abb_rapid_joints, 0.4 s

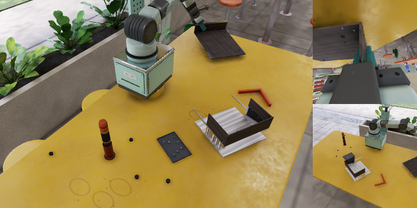R joints -91 73 15 57 -65 40 -89, -4 697 92, 36 44 -82, -76 64 1, 13. Camera 673 -879 911, -42 60 -68, 82 57 0
MoveAbsJ [-91.0,73.3,14.7,57.3,-65.1,40.3,-89.1], vmax, fine, tool0;
g_MoveTo 12.6;

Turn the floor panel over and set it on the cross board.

MoveAbsJ [-88.1,67.9,15.3,61.6,-64.3,41.0,-92.1], vmax, fine, tool0;
g_MoveTo 0.0;
